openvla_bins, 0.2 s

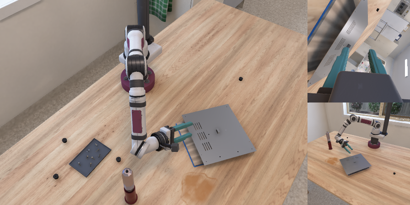R 141 108 1069, 78 -21 59, 1 -94 -35, 38. Camera 986, 1 -63 -77

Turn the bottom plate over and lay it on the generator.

131 122 126 99 110 102 120
